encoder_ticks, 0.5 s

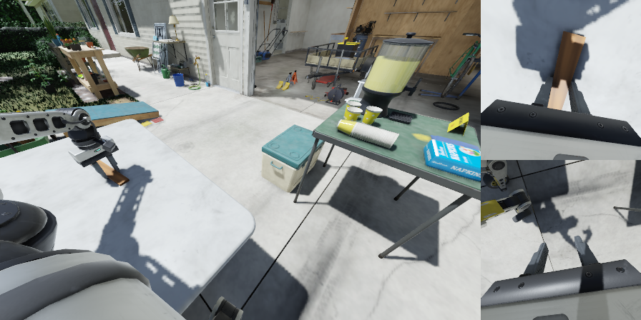R joints 86 78 -79 125 -86 95 -29, 344 -309 132, 2 1 -100, 97 -24 1, 52. L joints 54 96 -77 69 -78 71 -122, 273 668 16, 0 0 -100, -100 5 0, 32. Torso joints 315. Base. Head 28 40. Camera 115 40 437, 68 36 -64, 47 -88 0
3026,2931,1154,3471,1065,3133,1723,52,2659,3137,1177,2830,1158,2850,665,32,315,0,0,2048,2367,2504

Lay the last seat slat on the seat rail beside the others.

3020,2932,1149,3474,1061,3138,1725,52,2676,3158,1220,2847,1139,2907,672,22,315,0,0,2048,2365,2504
